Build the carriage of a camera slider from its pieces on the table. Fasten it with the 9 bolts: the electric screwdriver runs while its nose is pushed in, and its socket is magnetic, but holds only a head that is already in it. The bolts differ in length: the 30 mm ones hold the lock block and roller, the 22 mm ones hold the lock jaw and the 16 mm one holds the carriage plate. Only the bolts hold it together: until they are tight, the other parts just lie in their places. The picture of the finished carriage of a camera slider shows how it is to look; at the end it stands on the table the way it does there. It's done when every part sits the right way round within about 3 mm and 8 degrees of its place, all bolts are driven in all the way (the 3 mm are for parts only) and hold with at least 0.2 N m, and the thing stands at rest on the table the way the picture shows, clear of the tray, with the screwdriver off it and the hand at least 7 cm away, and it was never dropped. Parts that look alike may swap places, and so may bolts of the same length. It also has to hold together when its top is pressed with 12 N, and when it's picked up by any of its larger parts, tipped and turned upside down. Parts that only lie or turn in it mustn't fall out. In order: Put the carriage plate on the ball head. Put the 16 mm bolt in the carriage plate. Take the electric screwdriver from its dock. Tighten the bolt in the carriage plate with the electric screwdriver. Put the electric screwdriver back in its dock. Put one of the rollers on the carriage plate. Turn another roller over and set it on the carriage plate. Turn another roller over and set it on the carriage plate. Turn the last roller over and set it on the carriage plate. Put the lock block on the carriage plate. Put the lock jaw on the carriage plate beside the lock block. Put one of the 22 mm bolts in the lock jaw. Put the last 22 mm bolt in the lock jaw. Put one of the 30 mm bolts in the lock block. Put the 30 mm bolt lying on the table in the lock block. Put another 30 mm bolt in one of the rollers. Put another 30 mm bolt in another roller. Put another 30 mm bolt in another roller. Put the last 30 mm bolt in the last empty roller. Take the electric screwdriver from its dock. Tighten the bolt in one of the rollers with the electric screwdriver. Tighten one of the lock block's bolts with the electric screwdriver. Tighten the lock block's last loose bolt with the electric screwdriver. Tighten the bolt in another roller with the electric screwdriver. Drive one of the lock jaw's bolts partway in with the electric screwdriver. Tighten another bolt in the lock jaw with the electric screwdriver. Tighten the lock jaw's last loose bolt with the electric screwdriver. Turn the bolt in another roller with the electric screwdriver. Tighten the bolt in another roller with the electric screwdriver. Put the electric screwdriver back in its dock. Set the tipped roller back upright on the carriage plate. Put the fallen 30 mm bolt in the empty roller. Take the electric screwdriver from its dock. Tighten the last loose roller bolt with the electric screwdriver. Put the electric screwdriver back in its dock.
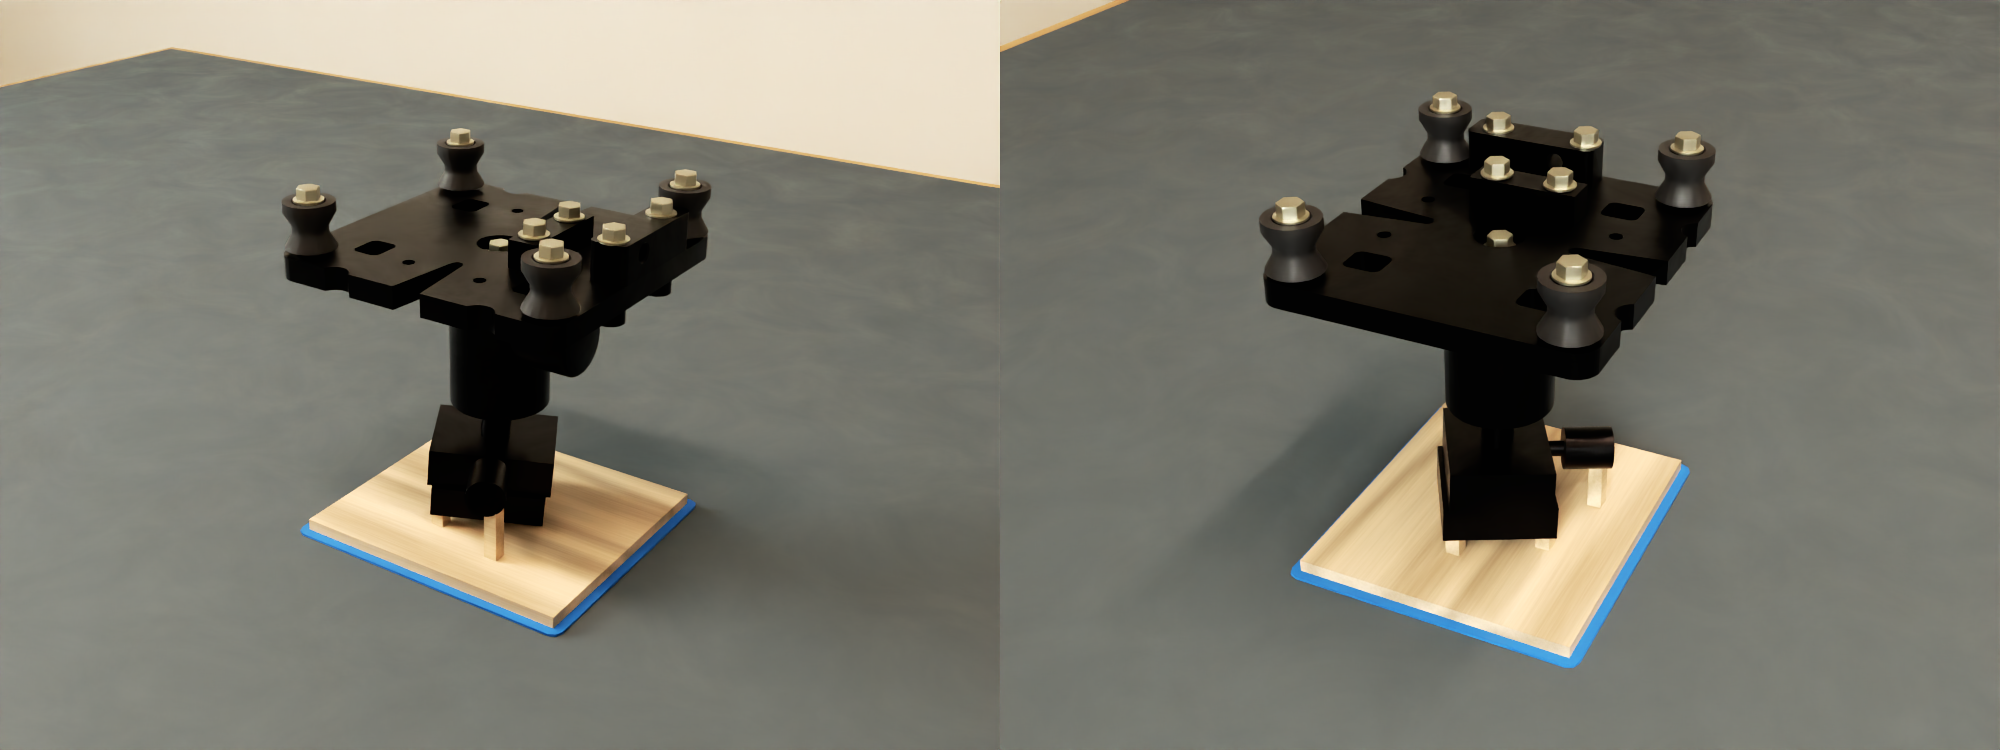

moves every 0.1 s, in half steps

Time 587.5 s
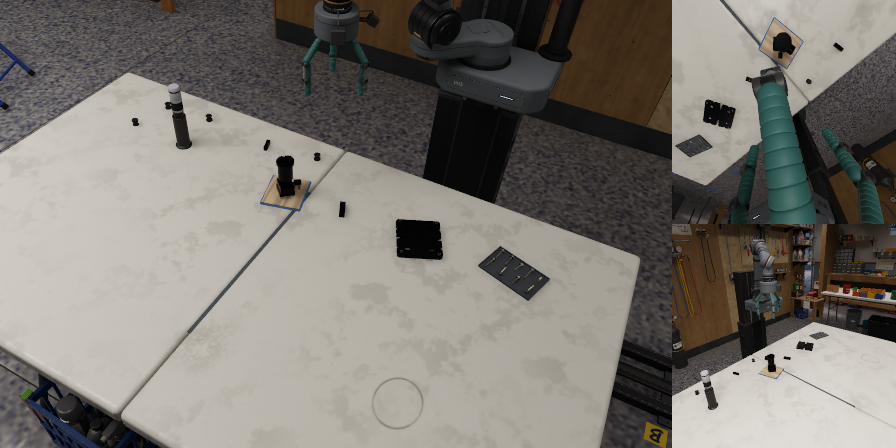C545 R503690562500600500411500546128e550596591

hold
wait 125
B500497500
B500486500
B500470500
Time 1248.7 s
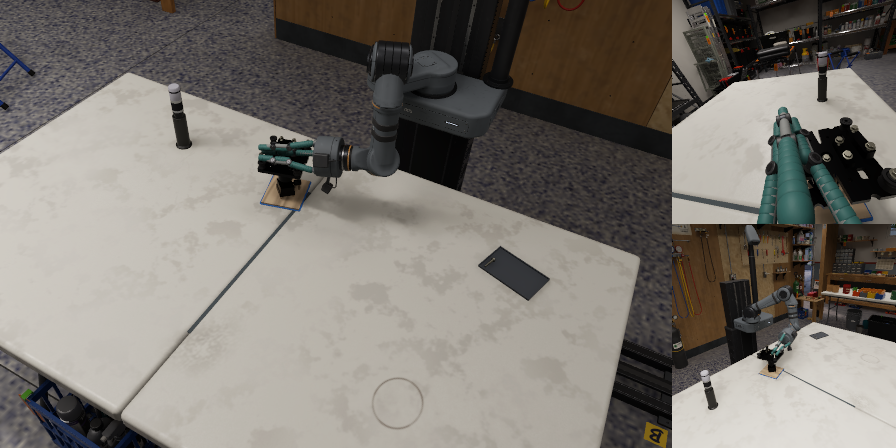C545 R460729544403512520511449585015e534663544

R500508500
R500508500
R501508498
R500508500
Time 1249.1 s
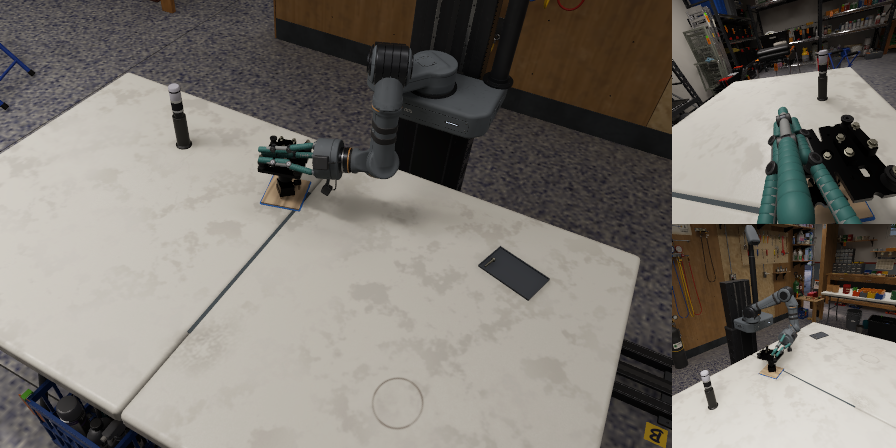C545 R460730544403512520511449585015e533665543

R500508500
R500506500
R500504500
hold
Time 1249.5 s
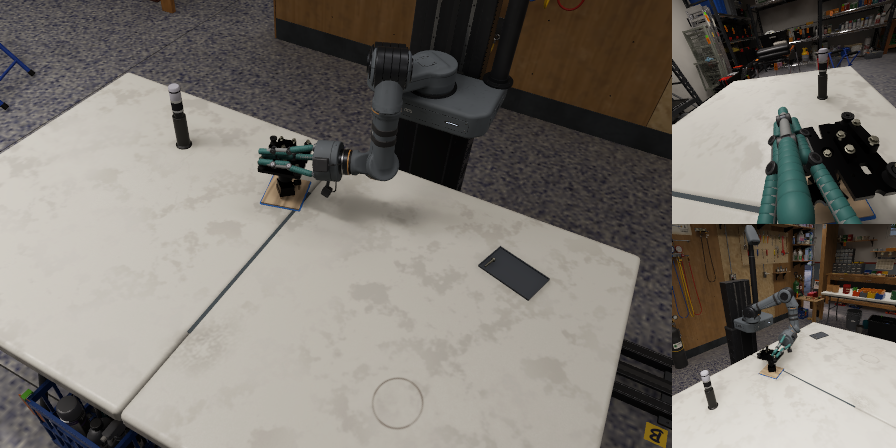C545 R460732544403512520511449585015e533666543

hold
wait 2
R500498500500500500514
R500496500500500500513
R500496500
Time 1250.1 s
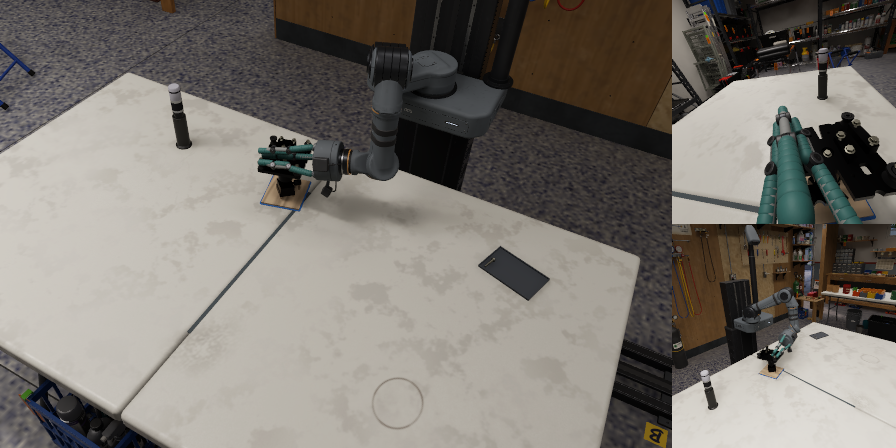C545 R460731544403512520511449585022e533665543

hold
hold
hold
hold
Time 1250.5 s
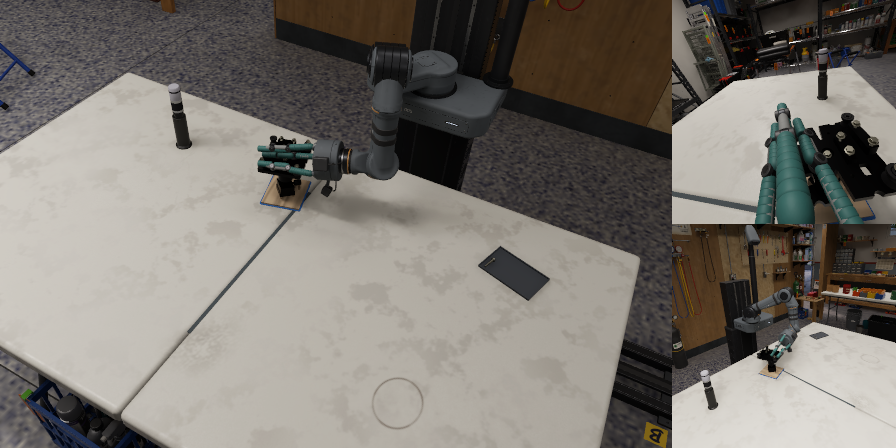C545 R460731544403512520511449585028e533665543

hold
hold
hold
hold
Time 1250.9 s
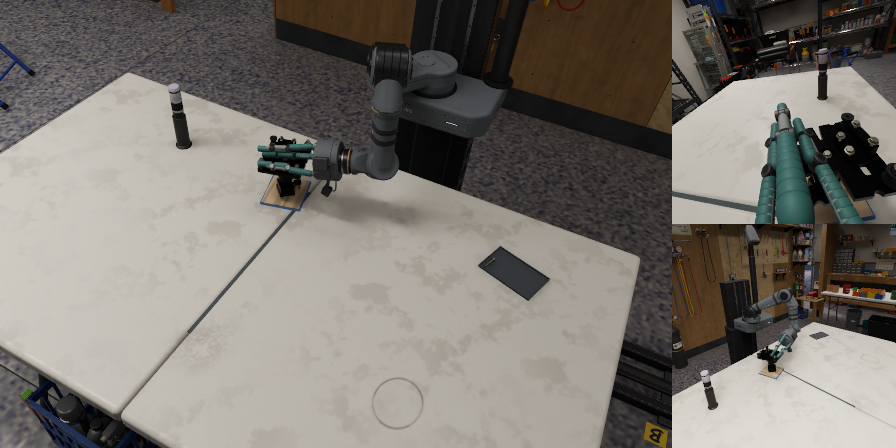C545 R460731544403512520511449585028e533665543

hold
hold
hold
hold
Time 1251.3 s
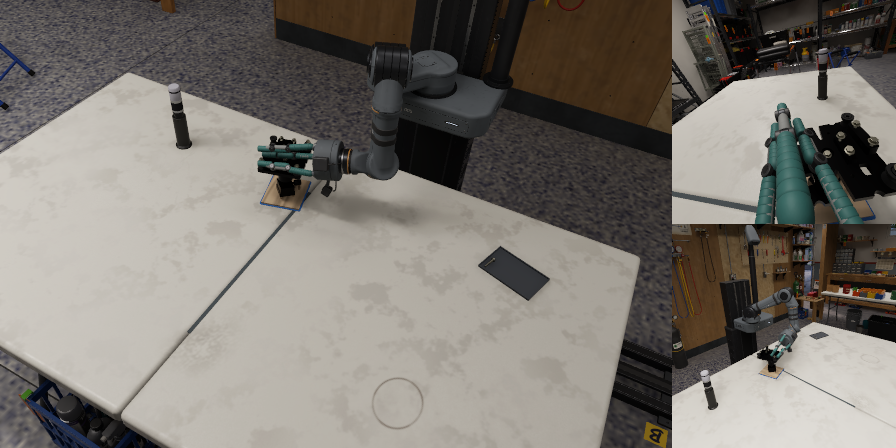C545 R460731544403512520511449585028e533665543

hold
hold
hold
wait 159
R510492499
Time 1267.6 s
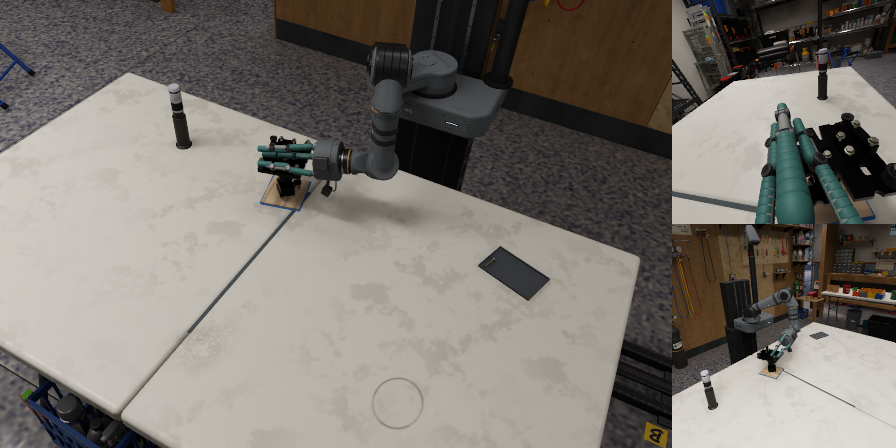C545 R460731544403512520511449585028e533665543

R522482495
R528474494
R521470497
R510478499
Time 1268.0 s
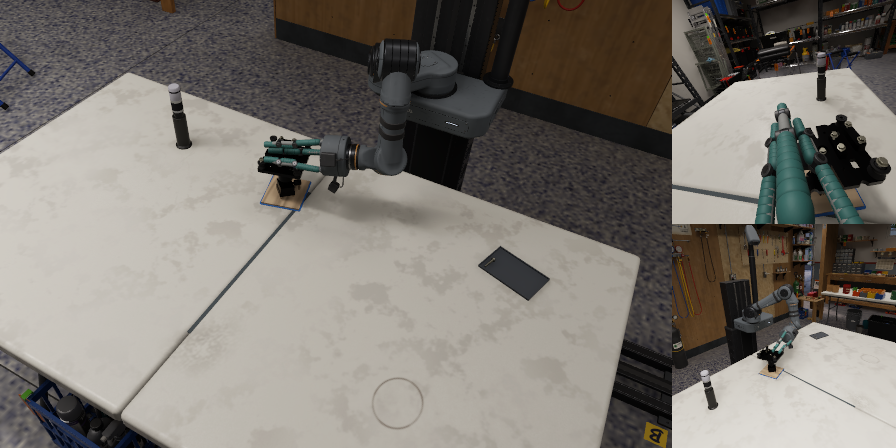C545 R465726543403512520511449585028e537661544

hold
hold
hold
hold
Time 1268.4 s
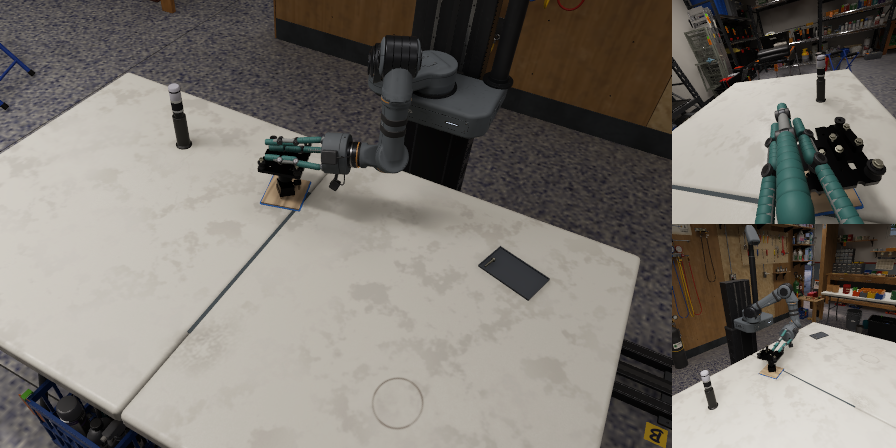C545 R465725543403512520511449585028e538660545

R500500500
B500505500
B501513500
B501522500
B500531500
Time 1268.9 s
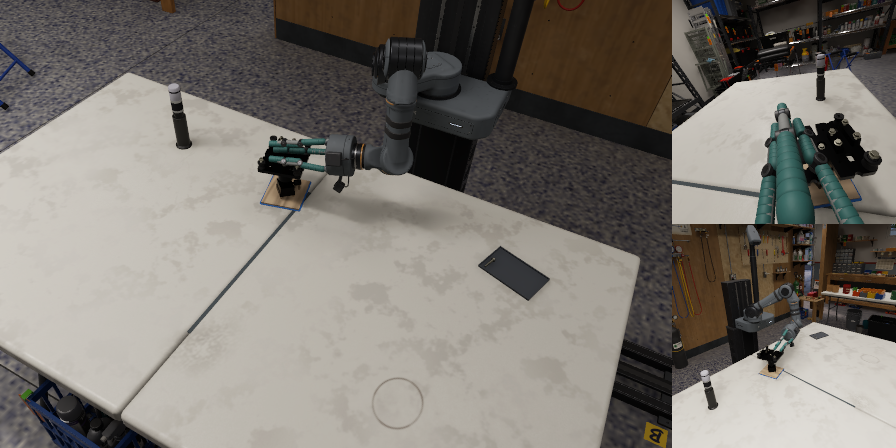C545 R469725540403512520511449585028e542660542

B501539500
B502546500
B501553500
B501559500
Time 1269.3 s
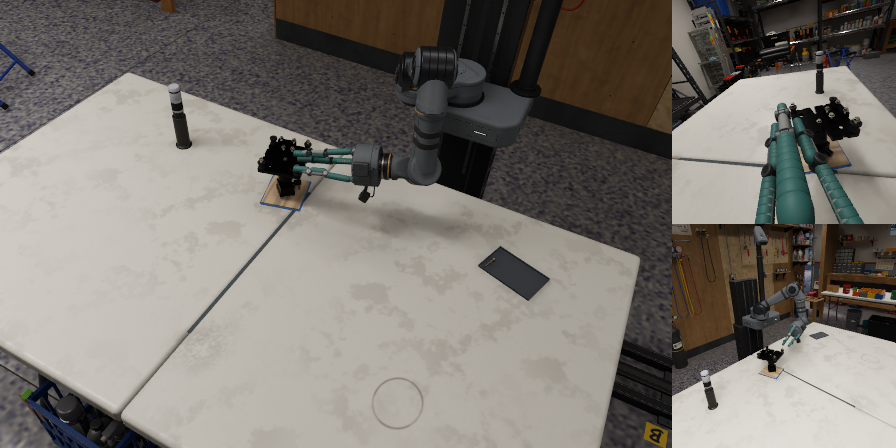C545 R486725531403512520511449585028e559660533

B502563500
B502567500
B502569500
B502570500
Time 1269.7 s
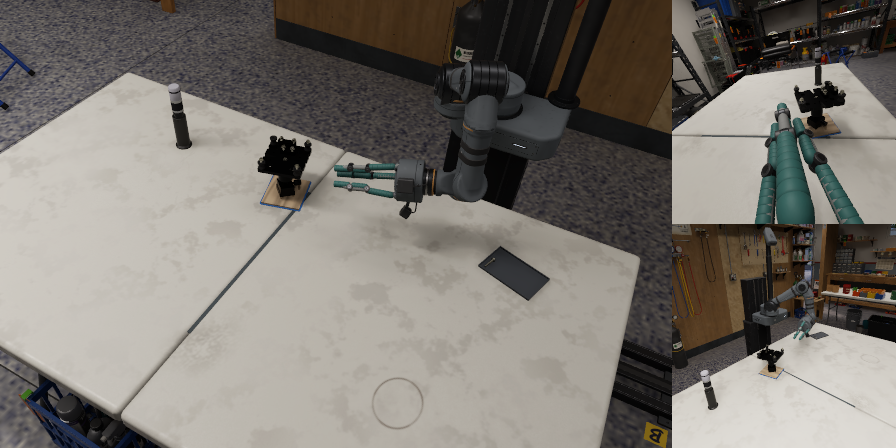C545 R512725518403512520511449585028e584660520

B502570500
B502569500
B501566500
B501562500
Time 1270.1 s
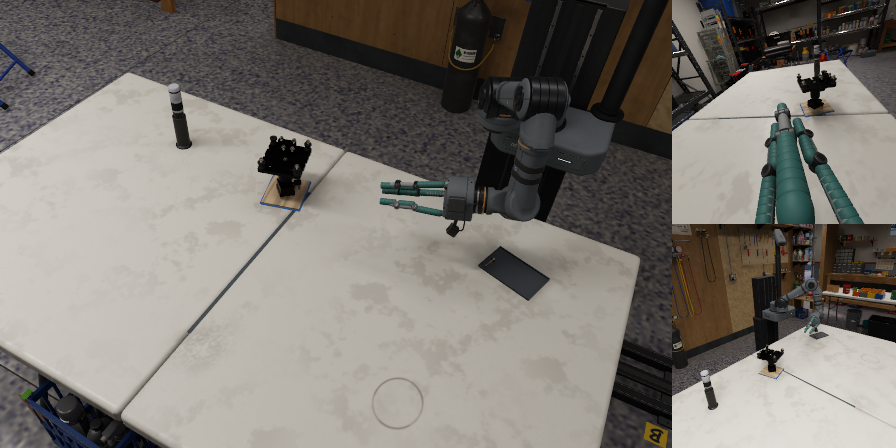C545 R538725504403512520511449585028e611660506

B502558500
B502552500
B501546500
B501538500
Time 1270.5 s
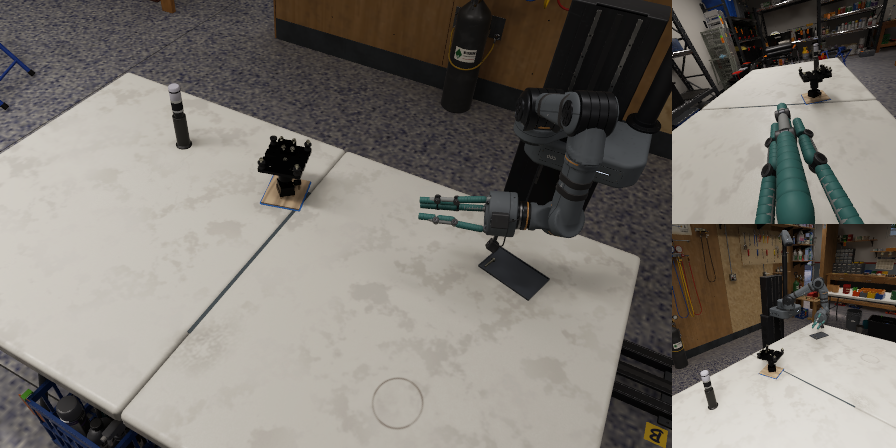C545 R559725493403512520511448585028e631660495

B501530500
B500521500
B500512500
hold
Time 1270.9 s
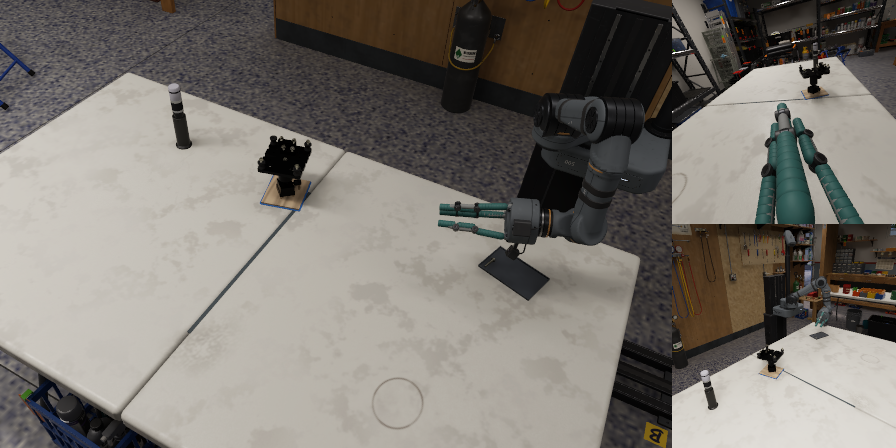C545 R568725489403511520511449585028e640660491

hold
hold
hold
hold
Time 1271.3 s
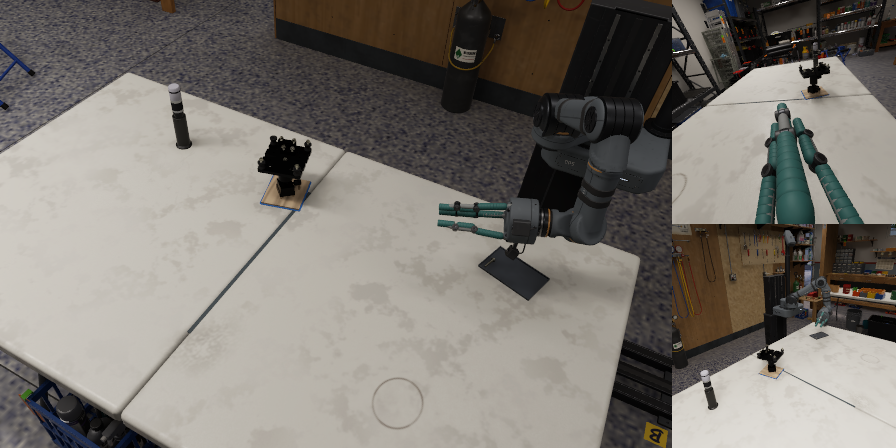C545 R567725489403512520511449585028e639660491

hold
hold
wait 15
R502500501498500499500
R504500500492502497500
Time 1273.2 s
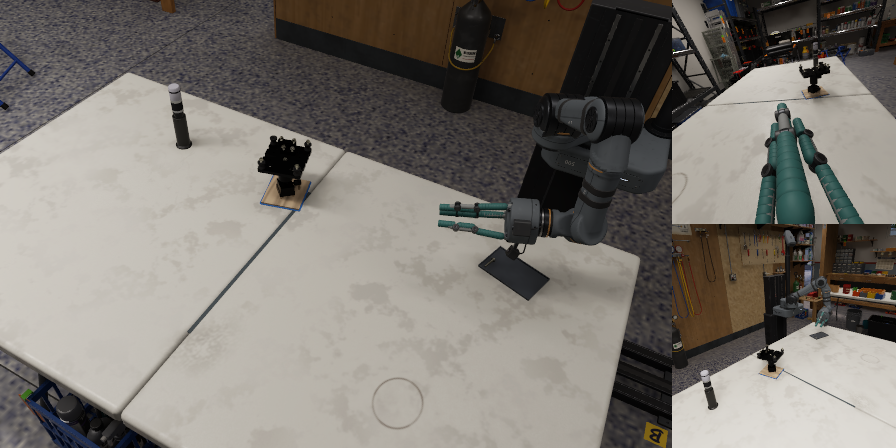C545 R567725489403512520511449585028e640660491

R510502504484506492503
R515504502472510487500
R520504506463512484500
R525504506453516480495
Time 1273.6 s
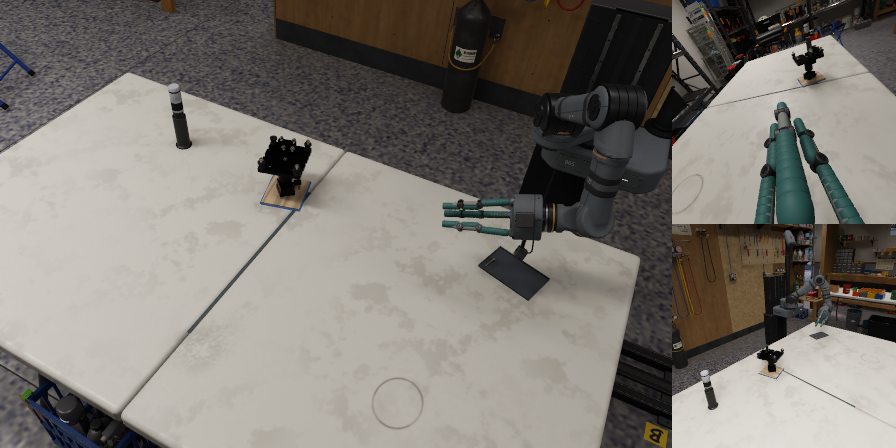C545 R570726489405524522513465593031e641654496

R530506509447520476494
R534508510442526473500
R537514509440532472500
R538520507440536472500
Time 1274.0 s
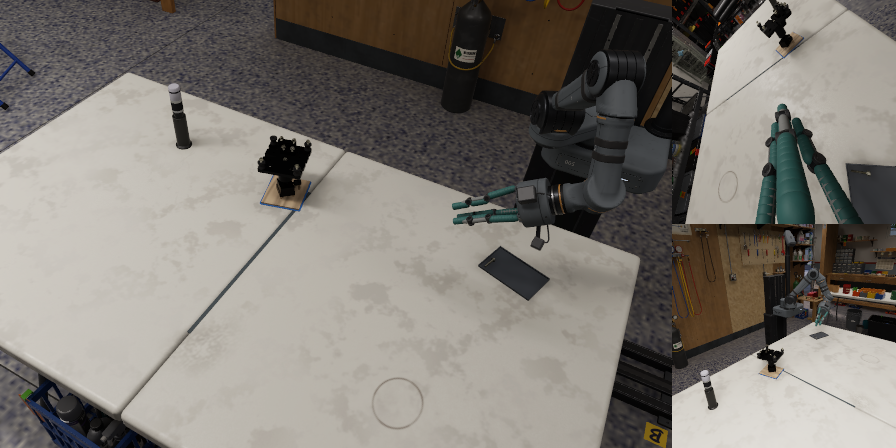C545 R578727491417550523528502596025e640643509

R539524506443540471500
R541526507446546469500
R541530507451550469503
R541536507454552468503
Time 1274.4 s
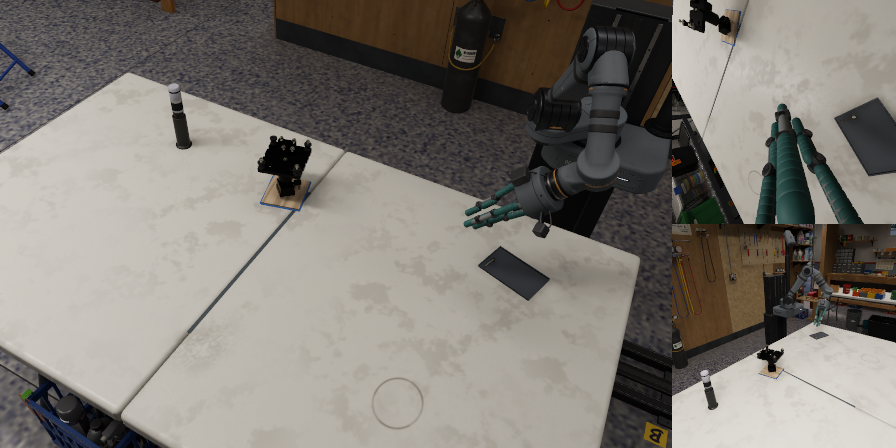C545 R586733493438575522560528575027e636637520

R541540507456554468496
R539542510461558468500
R539544510466560467500
R540548511472562466500
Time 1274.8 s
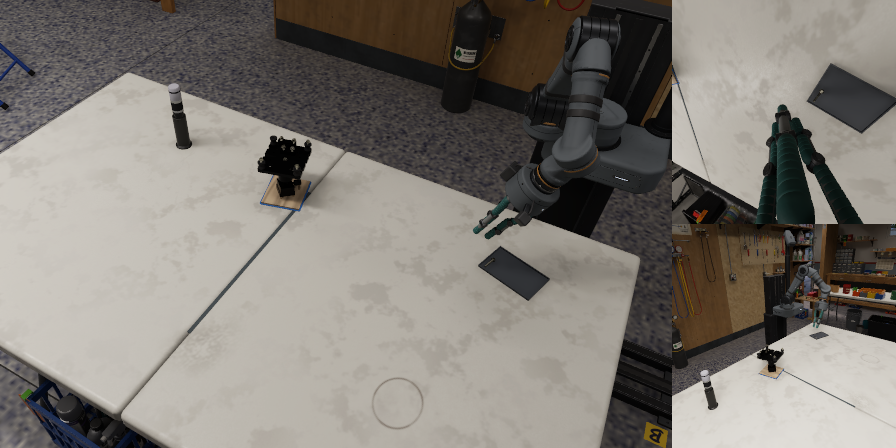C545 R595742495465592517590528534022e630636526

R539550510476562466500
R537550509480558468500
R533548507485552472500
R529544506488546474500
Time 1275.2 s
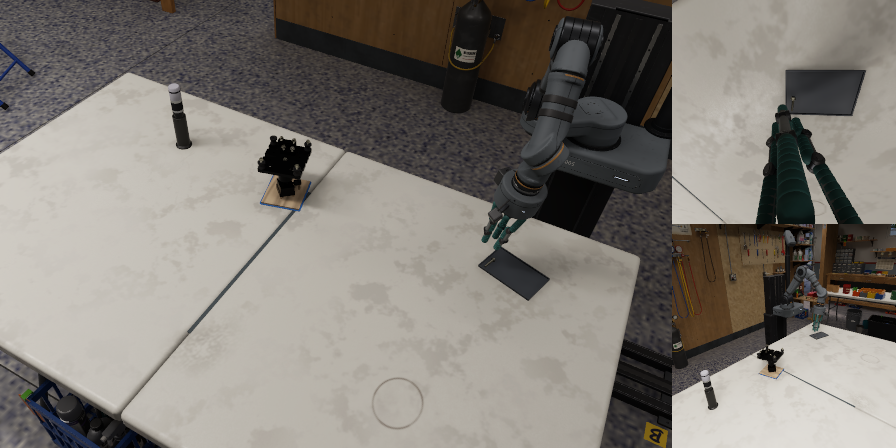C545 R603752496493599512599509490022e623639527

R523538505491538478500
R517532506495528482500
R513530506496518488500
R508530503499510494500
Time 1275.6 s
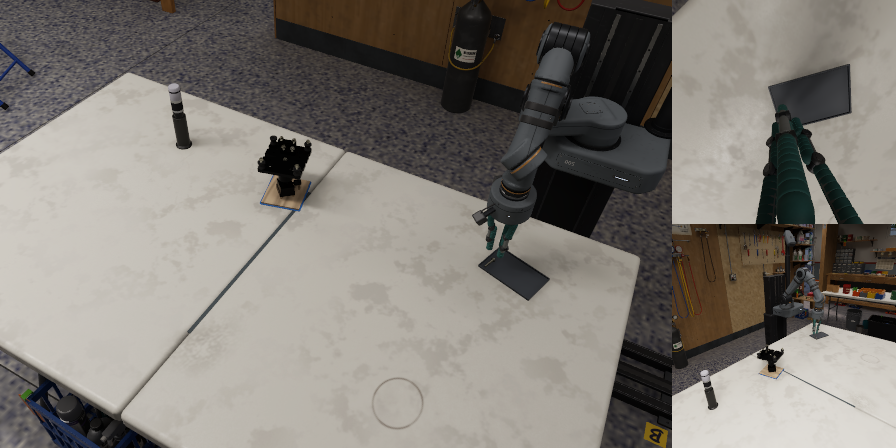C545 R607760497507599507595495468022e618642527

R503526499
R501514498
hold
hold
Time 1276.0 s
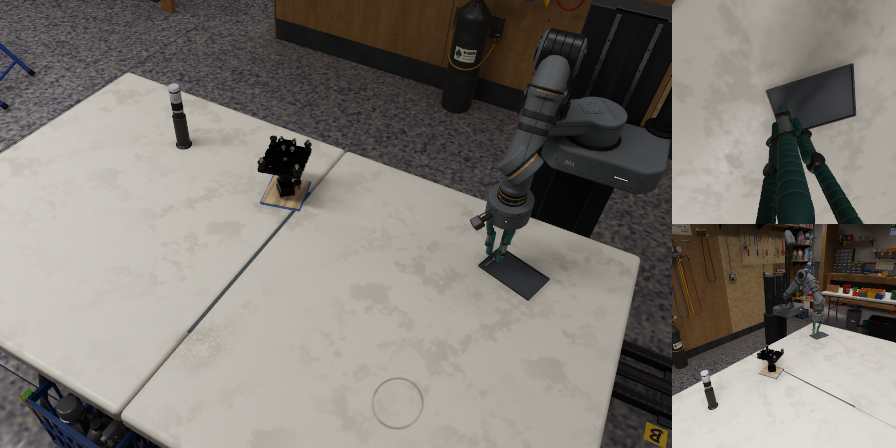C545 R608763497508599507594495466022e617644525

hold
hold
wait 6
R500504500
R502510501
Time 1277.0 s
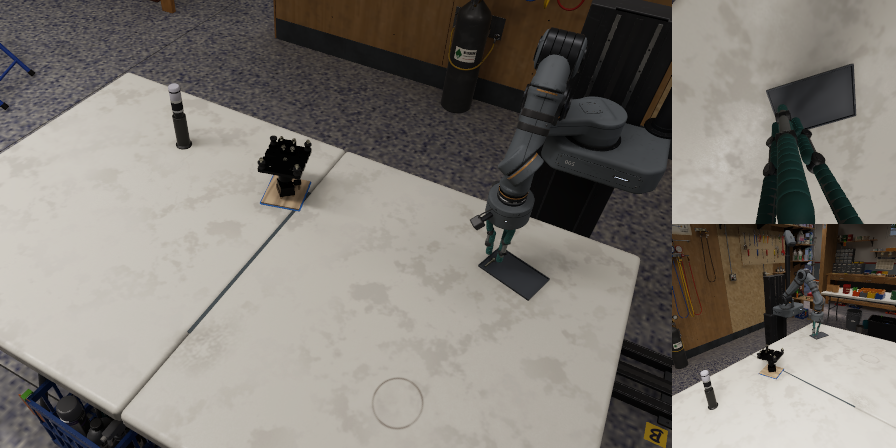C545 R607763497508599507594495467022e617644525

R502512501500502500500
R502510501
R501510503
R500510500
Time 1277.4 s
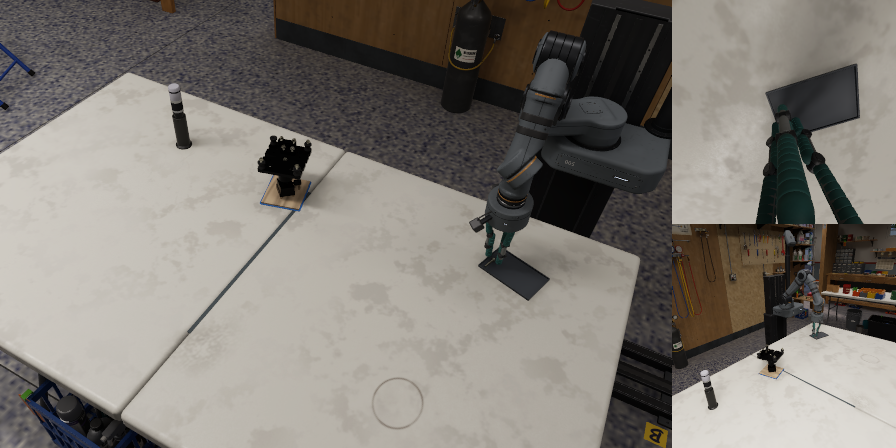C545 R608766497508599507594495466022e616645524

R500510500
R500508500
hold
R500500500
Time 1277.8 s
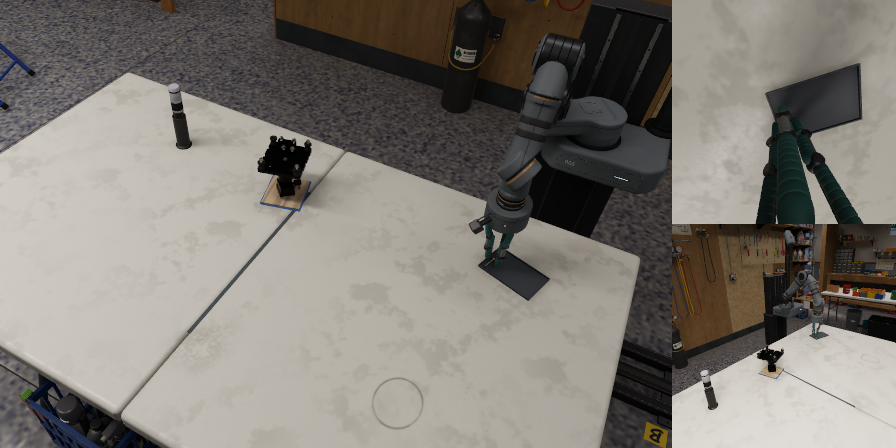C545 R608767497508599507594495466022e616645523

hold
hold
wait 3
R500500500500500500478
hold
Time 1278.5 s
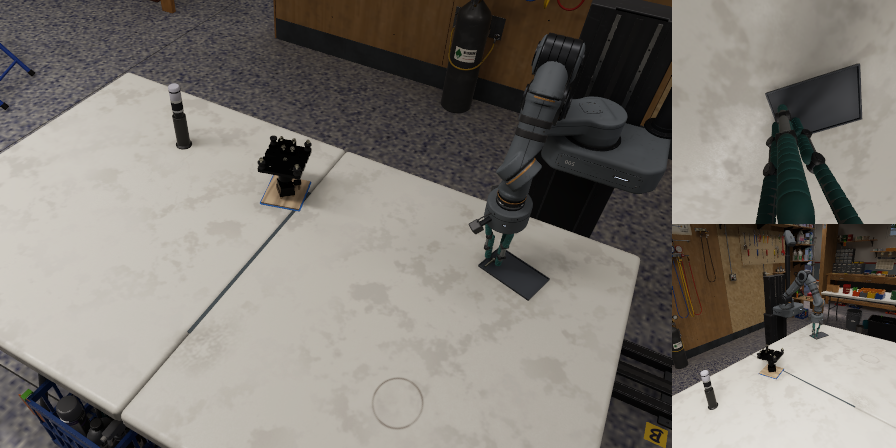C545 R608767497508599507594495466022e616645523

R500502500
hold
hold
hold
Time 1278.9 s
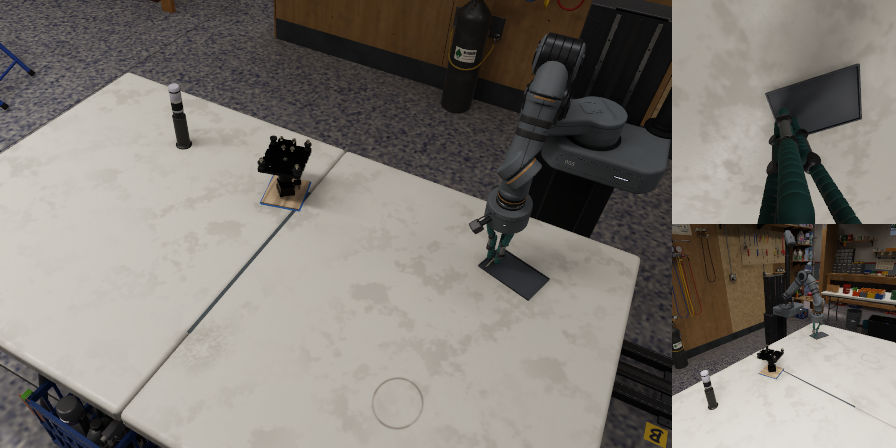C545 R608767497508599506594495466010e616645523

R500504500
hold
hold
hold
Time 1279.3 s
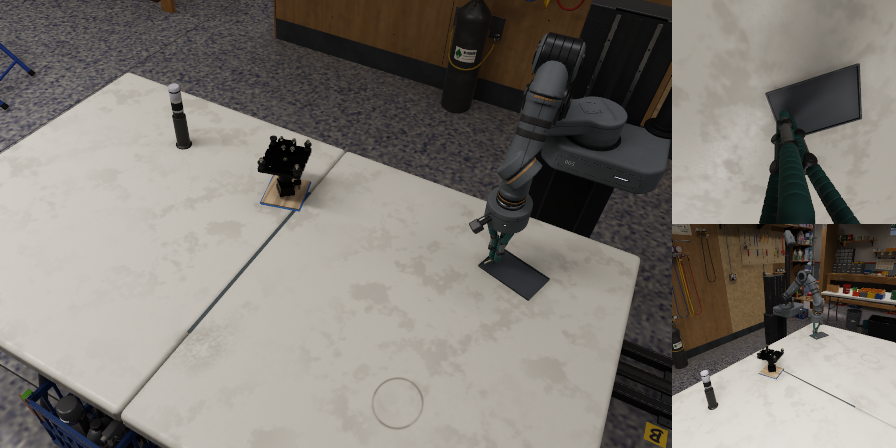C545 R608767497508599507594495466002e616645523

R500500500
hold
hold
hold
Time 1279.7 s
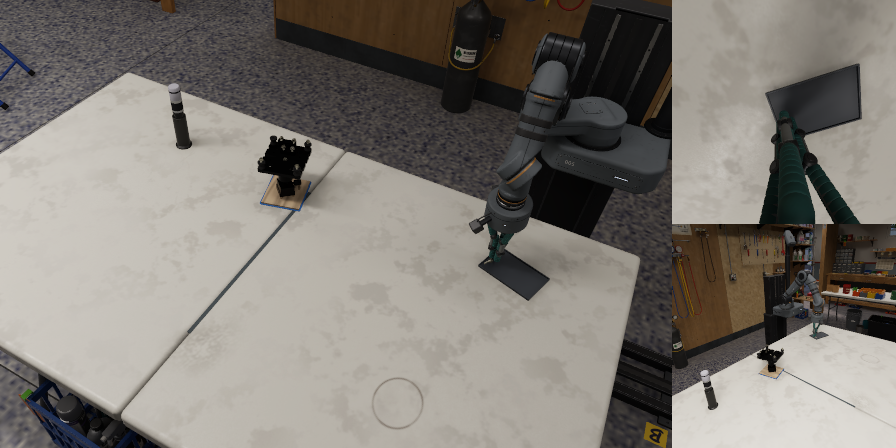C545 R608767497508599507594495466002e616645524

hold
hold
hold
hold
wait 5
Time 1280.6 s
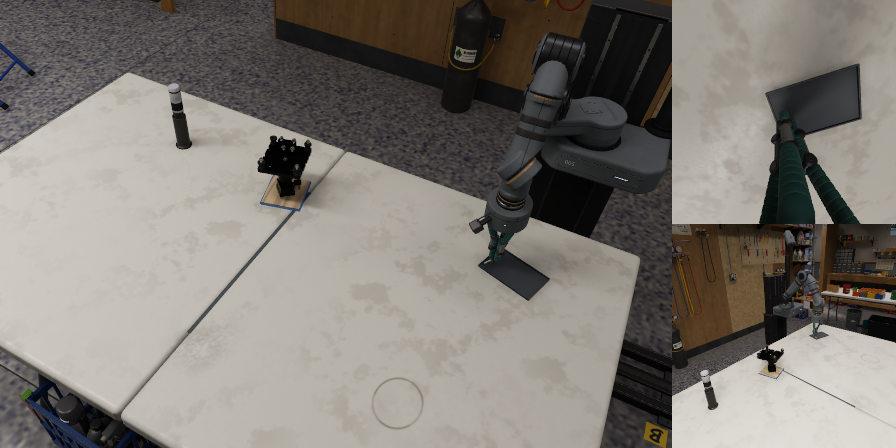C545 R608766497508599507594495466002e616645523

R500500500500500500519
hold
hold
hold
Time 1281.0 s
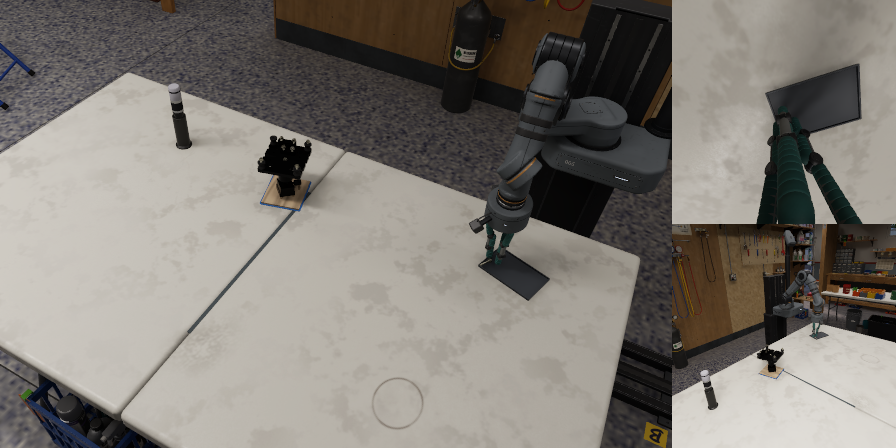C545 R608766497508599507594495466022e616645524

hold
hold
hold
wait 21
R498486499
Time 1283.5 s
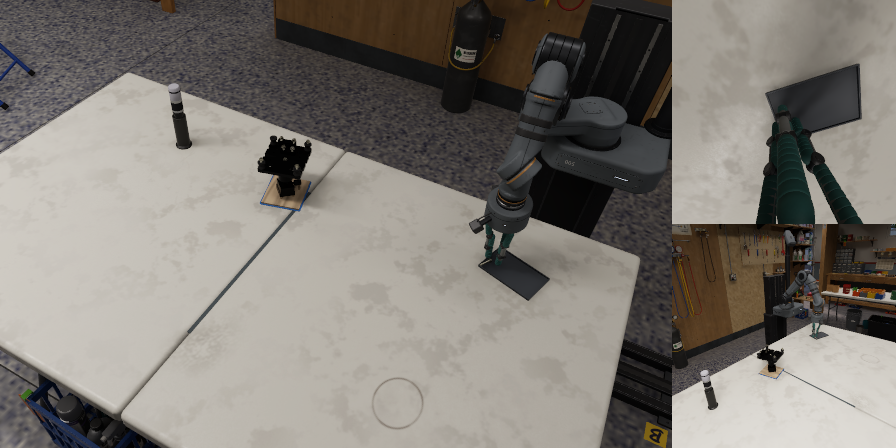C545 R608766497508599507594495466021e616645524

R497468498
R497456498
R495454497
R497478498
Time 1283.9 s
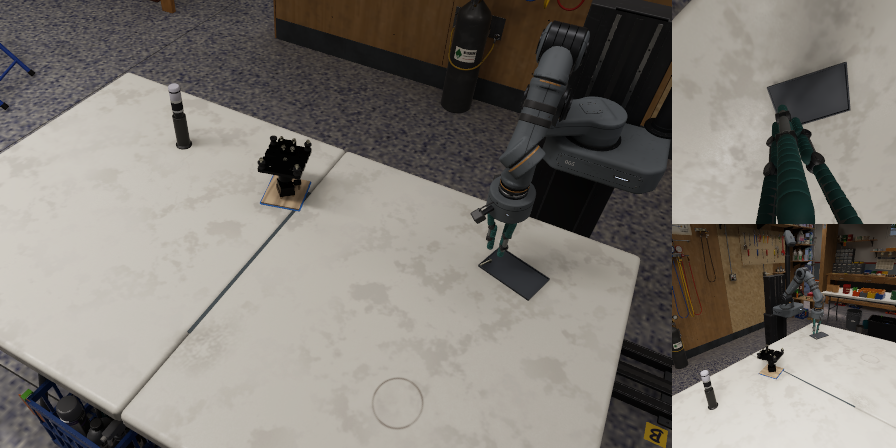C545 R607757496508600506594495466021e618641528

R500506500
R502516501
hold
hold
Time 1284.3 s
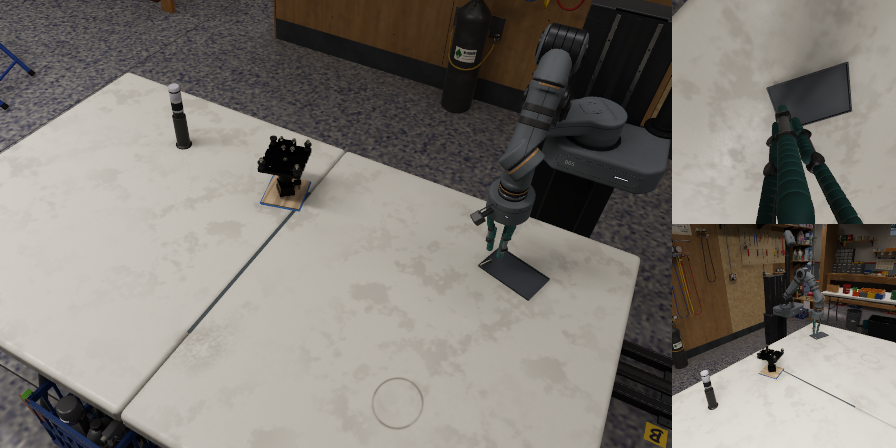C545 R607759497508599507594495466021e618642527

hold
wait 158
R500502500500502500500
R498506499500504500500
R497510501500508500500
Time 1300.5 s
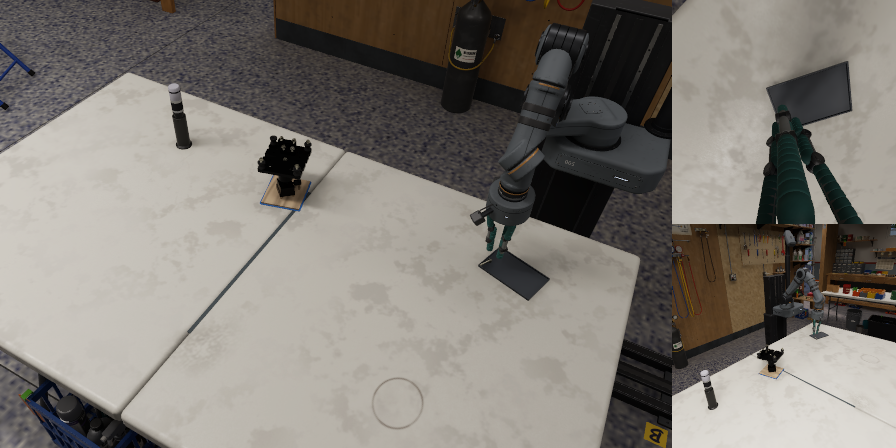C545 R607760497508599507593495465021e617642526

R496510500500510500500
R496510500500508500500
R497510498500508500500
R497510498500510500500
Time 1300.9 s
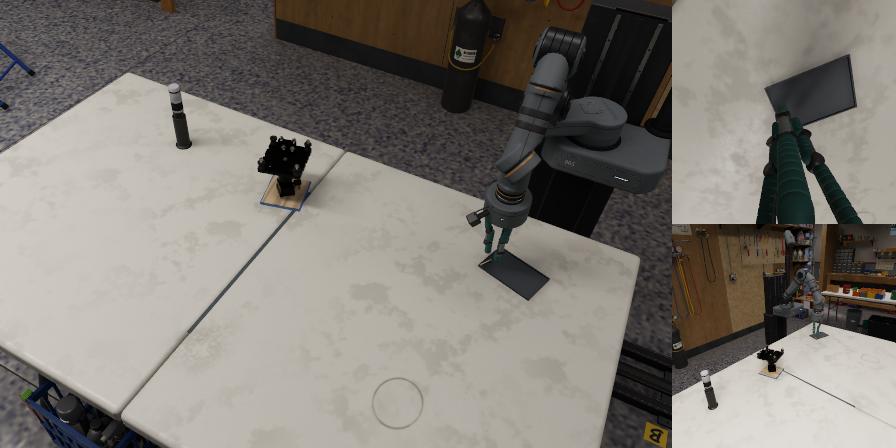C545 R606762496509599506591495458021e616643525

R497510498500510500500
R497510498500508500500
R498510499499506502500
R498512499499506502500
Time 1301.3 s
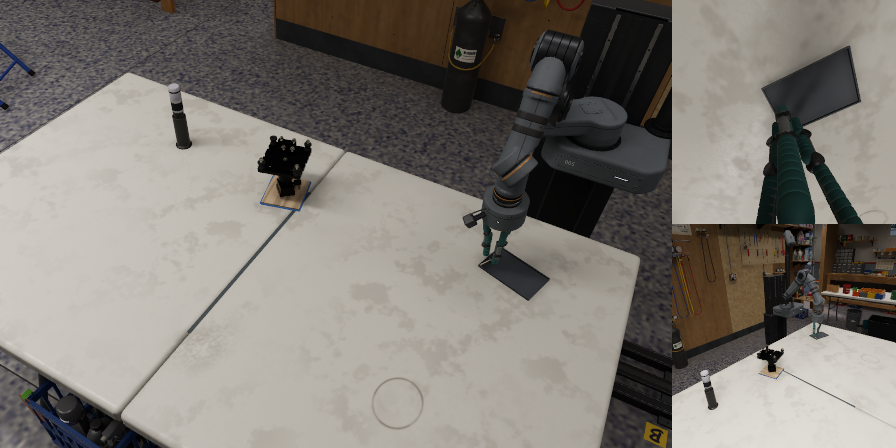C545 R605764496509599505588495453021e615644524

R500512500500506500500
R500510500
R500510500
R502510501
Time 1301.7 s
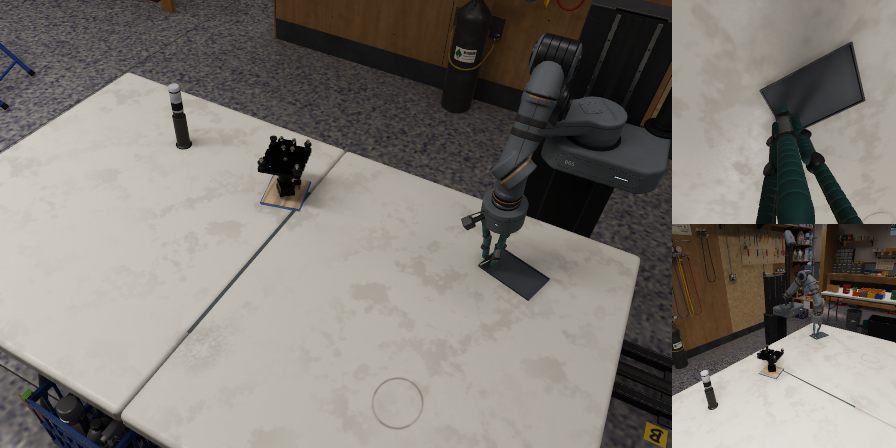C545 R605767496509599505587495450021e614646523

R502508501
R500500500
hold
hold
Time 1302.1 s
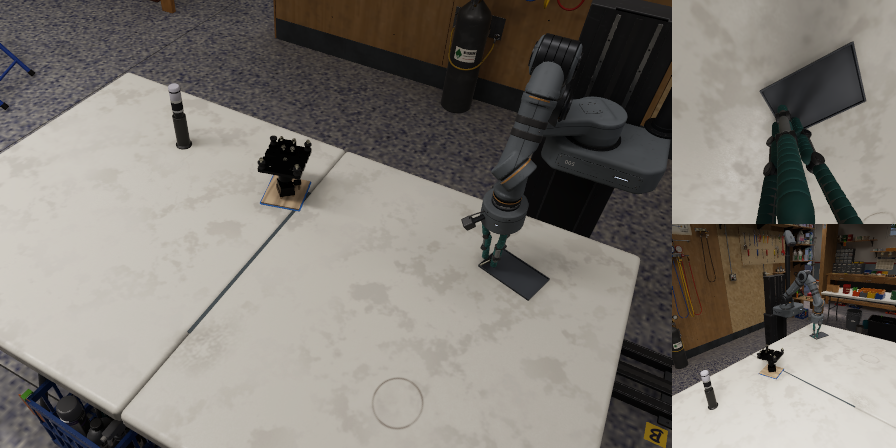C545 R605767496509599505587495450021e615646523

hold
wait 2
R500500500500500500479
hold
R501502498
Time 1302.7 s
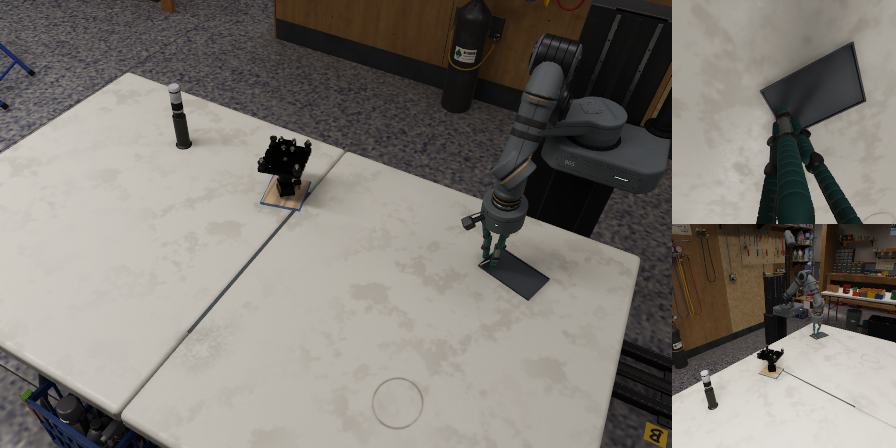C545 R605767496509599505587495450016e614646523

hold
hold
hold
hold
